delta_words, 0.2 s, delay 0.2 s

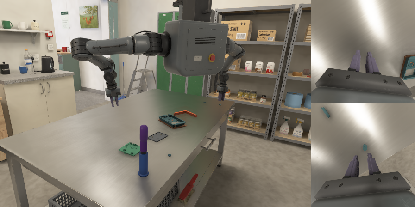R 628 498 1806, 0 100 -1, 87 0 49, 28. L -270 419 1322, 8 98 19, 94 -13 31, 20. Base. Camera 561, 1 29 96, 100 -3 0

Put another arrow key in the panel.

R right 6 down 4 away 6 tipaway 0 L right 0 B500500500
